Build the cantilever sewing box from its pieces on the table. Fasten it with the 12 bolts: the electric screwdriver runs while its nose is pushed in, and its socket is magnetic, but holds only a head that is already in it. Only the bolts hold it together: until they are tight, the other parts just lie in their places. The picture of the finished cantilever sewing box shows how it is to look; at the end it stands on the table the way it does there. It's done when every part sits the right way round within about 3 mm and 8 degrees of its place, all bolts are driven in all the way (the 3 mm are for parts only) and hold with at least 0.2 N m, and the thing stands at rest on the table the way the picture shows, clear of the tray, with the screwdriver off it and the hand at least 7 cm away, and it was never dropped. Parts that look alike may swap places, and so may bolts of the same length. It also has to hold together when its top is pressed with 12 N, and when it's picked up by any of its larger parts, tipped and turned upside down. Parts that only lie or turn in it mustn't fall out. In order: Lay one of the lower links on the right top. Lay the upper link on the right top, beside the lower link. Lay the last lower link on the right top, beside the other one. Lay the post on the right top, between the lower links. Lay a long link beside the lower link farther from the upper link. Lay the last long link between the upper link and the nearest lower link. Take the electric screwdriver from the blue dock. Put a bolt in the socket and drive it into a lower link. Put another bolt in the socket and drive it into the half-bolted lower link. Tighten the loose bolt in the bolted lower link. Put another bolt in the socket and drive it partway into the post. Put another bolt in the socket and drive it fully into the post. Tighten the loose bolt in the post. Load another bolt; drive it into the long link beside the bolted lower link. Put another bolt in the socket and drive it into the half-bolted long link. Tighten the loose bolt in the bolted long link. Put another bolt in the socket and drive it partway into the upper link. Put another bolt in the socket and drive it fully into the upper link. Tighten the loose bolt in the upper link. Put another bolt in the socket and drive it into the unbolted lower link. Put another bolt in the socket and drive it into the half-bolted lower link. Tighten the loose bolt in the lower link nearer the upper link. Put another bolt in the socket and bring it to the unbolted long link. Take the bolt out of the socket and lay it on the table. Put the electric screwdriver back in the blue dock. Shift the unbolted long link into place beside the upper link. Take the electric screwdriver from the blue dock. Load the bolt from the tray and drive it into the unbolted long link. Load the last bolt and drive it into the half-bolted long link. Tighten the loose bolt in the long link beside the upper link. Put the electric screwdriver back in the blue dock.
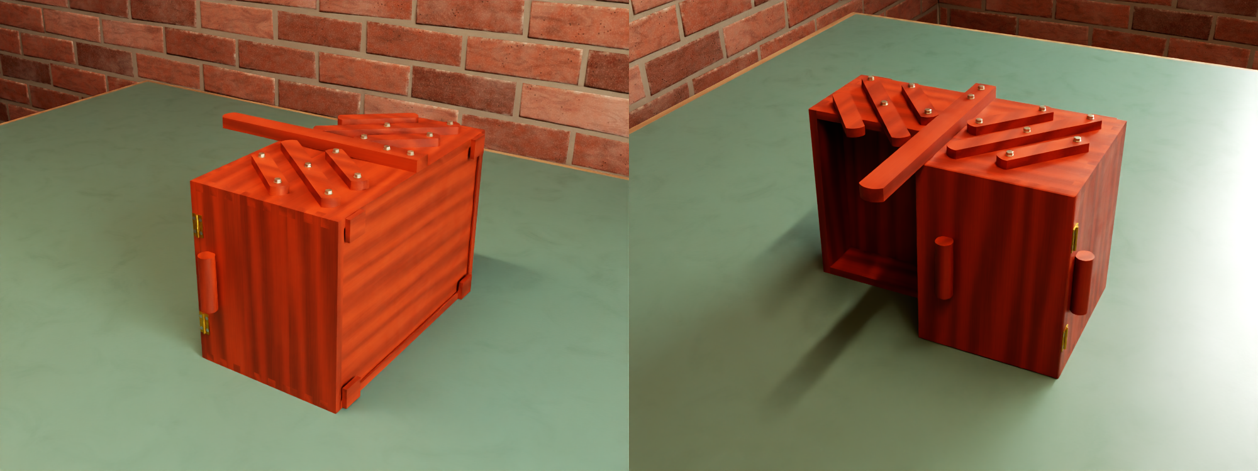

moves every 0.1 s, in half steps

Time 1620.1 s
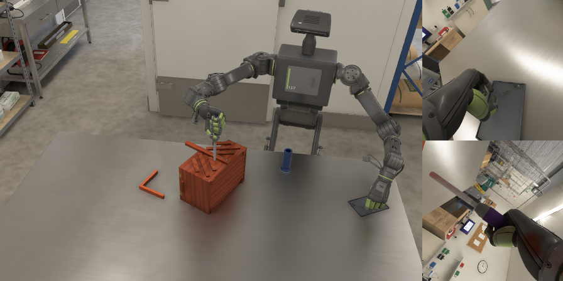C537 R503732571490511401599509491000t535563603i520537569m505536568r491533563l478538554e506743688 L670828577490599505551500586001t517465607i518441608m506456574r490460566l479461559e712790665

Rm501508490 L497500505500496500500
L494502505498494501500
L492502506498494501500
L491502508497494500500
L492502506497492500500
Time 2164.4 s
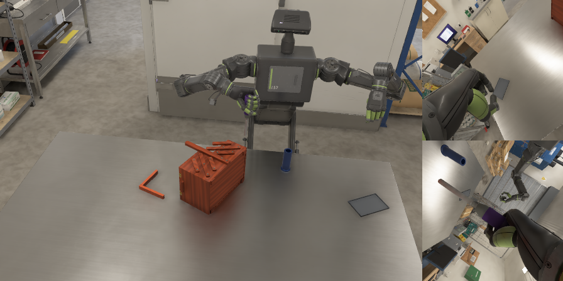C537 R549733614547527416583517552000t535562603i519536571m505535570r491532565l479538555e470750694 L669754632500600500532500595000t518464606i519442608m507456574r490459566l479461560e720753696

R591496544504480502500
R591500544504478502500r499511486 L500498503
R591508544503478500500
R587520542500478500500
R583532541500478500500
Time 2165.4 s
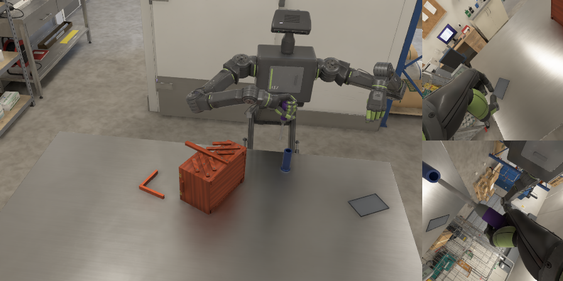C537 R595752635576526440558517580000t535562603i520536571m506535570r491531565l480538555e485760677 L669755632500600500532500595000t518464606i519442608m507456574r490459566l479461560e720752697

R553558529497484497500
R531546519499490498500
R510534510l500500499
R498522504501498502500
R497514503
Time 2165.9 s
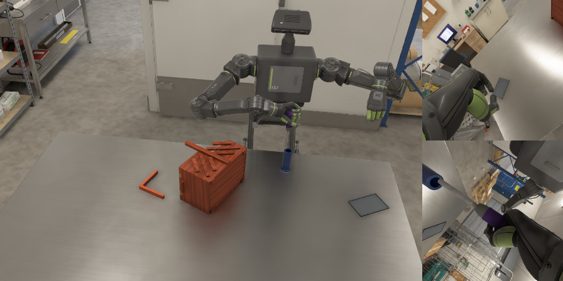C537 R601763638580524445553517583000t535562603i520536571m505535570r491531565l479538554e489768677 L669754632500600500532500595000t518464606i519442608m507456574r490459566l479461560e720752697

R497508503r499511487
hold
Rl501500500
hold
hold
Rl500500501
hold
hold
hold
hold
hold
Rl501500500
hold
hold
hold
hold
Ri502511486
Rl500500499
Rm500509489
hold
hold
hold
Rl501500500
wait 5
Ri501511485
Rl501500501
hold
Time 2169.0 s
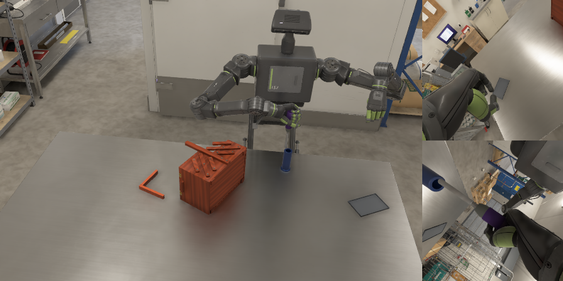C537 R601764638580524445553517583000t535562603i519536571m506535570r491532565l479538555e489769677 L669754632500600500532500595000t518464606i519442608m507456574r490459566l479461560e720752697

R500496500
R504498499r500511487
R509500498
R512500495
R512506493r499511487
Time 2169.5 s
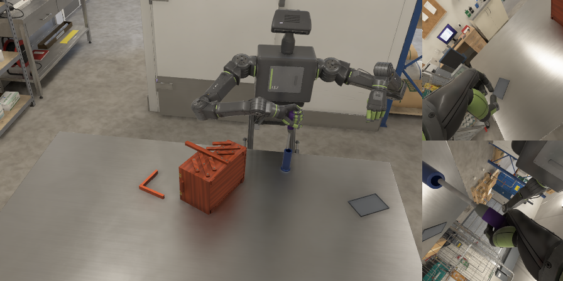C537 R604764636580524445553517583000t535562603i519536571m506535570r491532565l480538555e491769675 L669754632500600500532500595000t518464606i519442608m507456574r490459566l479461560e720752697

R509514495
R503526500l500501500
R500536503
R497546503
R497558503
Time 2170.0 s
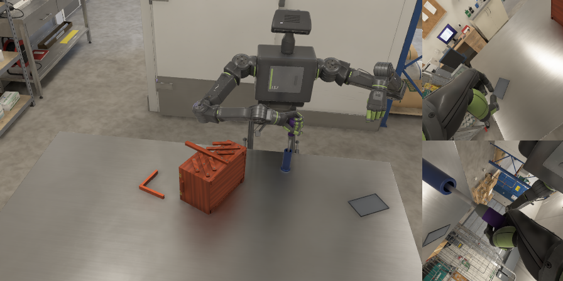C537 R605775636580524445553517583000t535562603i519536571m506535570r491532565l479539555e493773677 L669754632500600500532500595000t518464606i519442608m507456574r490459566l479461560e720752697

R498562501
R498556501
R497544503i502510485l501500500
R497530503
R497518503r498511487
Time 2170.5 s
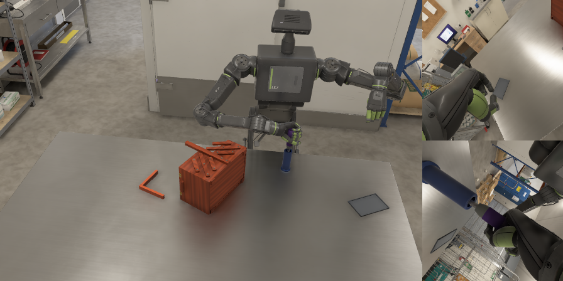C537 R605787636580524445553517583000t535562603i520536571m506535570r491532565l479538555e493781681 L669754632500600500532500595000t518464606i519442608m507456574r490459566l479461560e720752697

R497506503l500499500
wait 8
Rl500500499
Rr499511488
hold
hold
hold
hold
hold
Rl500501501
Rr499511487
hold
Rl501500500
hold
hold
hold
Rm499508488
hold
hold
hold
Rm500508488l501499500
hold
hold
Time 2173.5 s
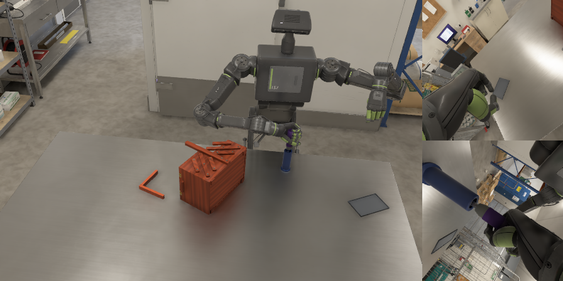C537 R605788636580524445553517583000t535562603i520536571m505535569r491532565l479537555e493781681 L669754632500600500532500595000t518464606i519442608m507456574r490459566l479461560e720752697

R498500504
R498502504
R497504503502500499500
R497504503l500501500
R498506504
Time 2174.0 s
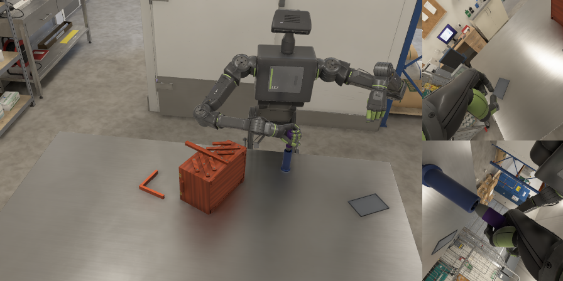C537 R605789636580524445553516583000t535562603i520536571m505535569r491532565l479538554e493782682 L669754632500600500532500595000t518464606i519442608m507456574r490459566l479461560e720752697

R500508503
R498510501
R498508501
R497506503i501511486m500509489
R497506503
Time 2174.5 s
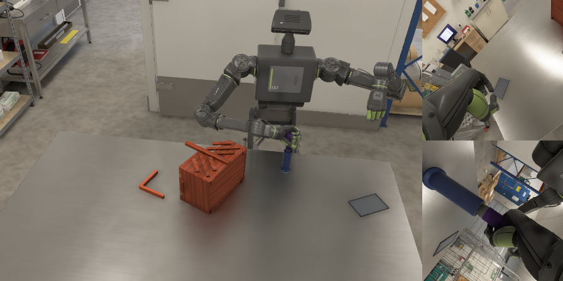C537 R605792636580524445553516583000t535562603i519536571m505535570r491532565l479538554e493783683 L669754632500600500532500595000t518464606i519442608m507456574r490459566l479461560e720752697

R498504501
R498502501
Rt499503499
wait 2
Ri502510486
Rt499503498
hold
Rm501508488
hold
R500498503499502498500t499502500i501503498m500503497r500502498
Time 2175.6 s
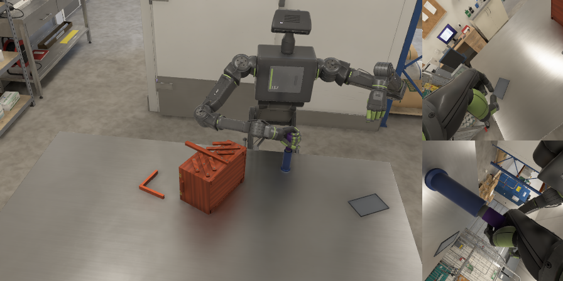C537 R605793636580524445553516583000t535563603i520536571m506535570r491532565l479538555e493784683 L669754632500600500532500595000t518464606i519442608m507456574r490459566l479461560e720752697

Rt499492508i500500517m500503503r500502500l500499501
R497498503500500500500t494467521i501516544m499513532r499503520l501495510
Rt487443521i503550554m499540550r496530549l499503537
Rt482438511i502568537m498560547r494562553l495534552
Rt487460502i500553511m499554526r498564535l488562540
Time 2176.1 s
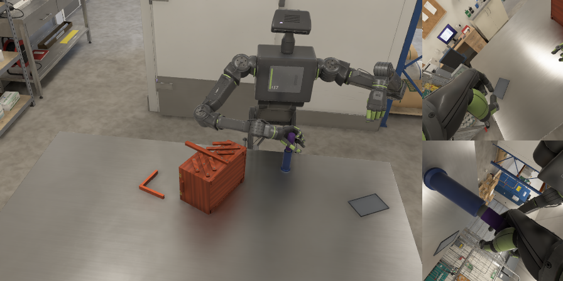C537 R605793636580523444553517583023t528523626i522564624m504556612r489543602l483535578e493784683 L669754632500600500532500595000t518464606i519442608m507456574r490459566l479461560e720752697

Rt491477496i499526497m500535505l492562513 L497498503
Rt496491498i499508498m500517500r502515499l501538495
Rt497494498i500503499r500512498l503514494
R500498503t499497499l502506497
hold
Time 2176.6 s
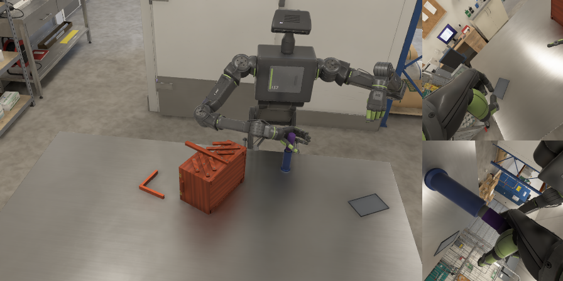C537 R605793636580523444553516583096t515489623i521605624m504606626r488605622l472602604e493784683 L669754633500600500532500595000t518464606i519442608m507456574r490459566l479461560e720752697

hold
hold
R494498502
R490496503
R481492505
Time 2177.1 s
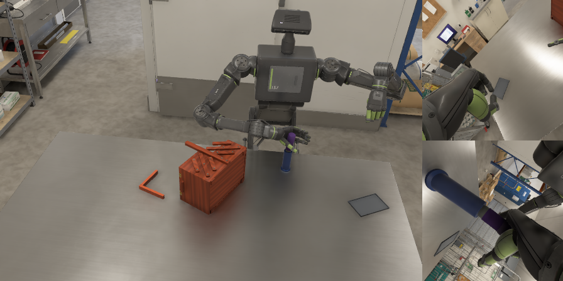C537 R604793636580523444553516583096t515488623i521606624m504606626r487607622l471604602e493784684 L669755632500600500532500595000t518464606i519442608m507456574r490459566l479461560e720752697

R472490510
R457488523
R438488538
R429486549
R427484550
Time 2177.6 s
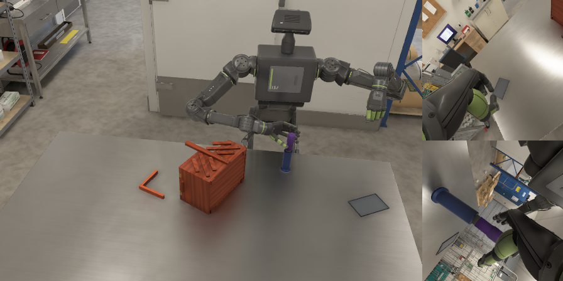C537 R591790643580523444553516583096t515488623i521606624m504606626r487607622l471604602e481781693 L669754632500600500532500595000t518464606i519442608m507456574r490459566l479461560e720752697

R439468543
R451442532
R467418522
R482404512
R491400505
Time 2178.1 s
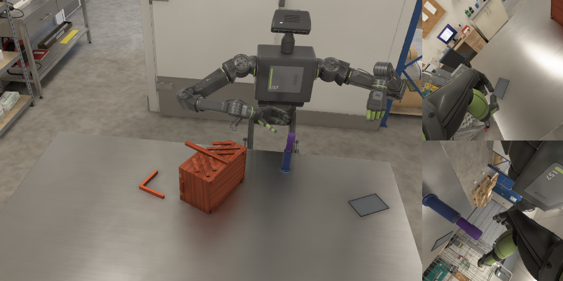C537 R580774651580524444553516583096t515488623i521606624m504606626r487607622l471604602e472771701 L669754633500600500532500595000t518464606i519442608m507456574r490459566l479461560e720752697

R493398504
R492404506
R492412506
R494430505
R497450503
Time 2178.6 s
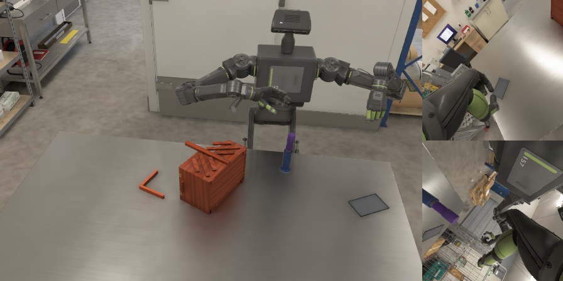C537 R578750652580524444553516583096t515488623i521606624m504606626r487607622l471604602e471761695 L669754633500600500532500595000t518464606i519442608m507456574r490459566l479461560e720752697

R498468501
hold
hold
hold
R498498504
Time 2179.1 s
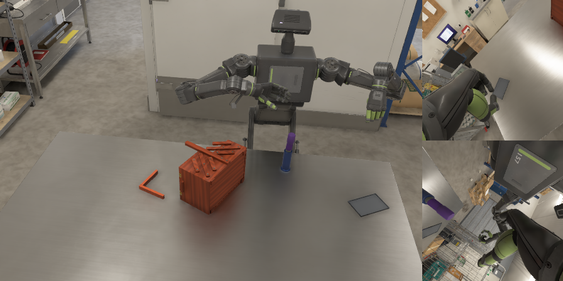C537 R578746652580523444553516583096t515488623i521606624m504606626r487607622l471604602e471759694 L669754632500600500532500595000t518464606i519442608m507456574r490459566l479461560e720752697

hold
hold
R498498501
hold
hold
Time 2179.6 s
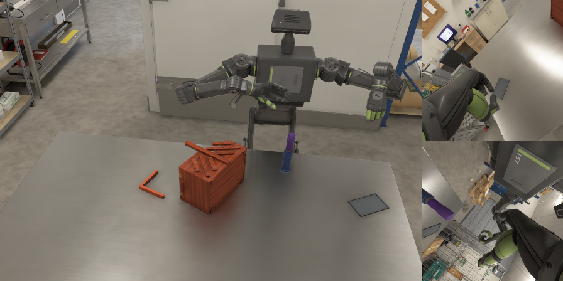C537 R578746652580523444553516583096t515488623i521606624m504606626r487607622l471604602e471759694 L669754632500600500532500595000t518464606i519442608m507456574r490459566l479461560e720752697

hold
hold
hold
hold
hold
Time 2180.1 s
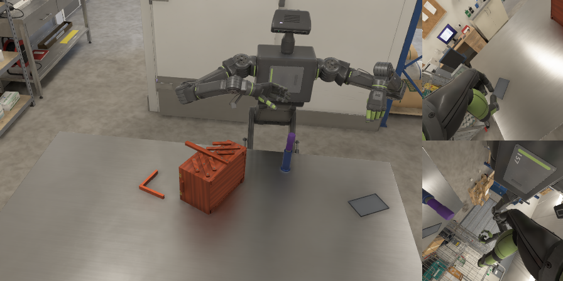C537 R578746652580523444553516583096t515488623i521606624m504606626r487607622l471604602e471759694 L669754632500600500532500595000t518464606i519442608m507456574r490459566l479461560e720752697

done
